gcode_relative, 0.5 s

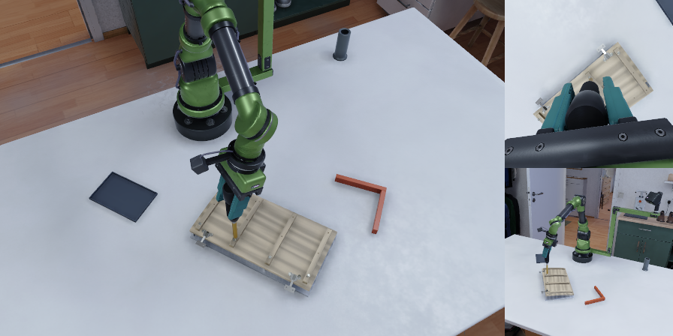R 416 -97 204, 2 -28 -96, -100 -9 1, 39. Camera 854 -260 967, -53 26 -81, 45 90 0

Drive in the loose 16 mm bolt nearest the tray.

G91 G1 X2.0 Y-4.0 Z-0.6 A0.0 B0.0 C0.0 S0.1
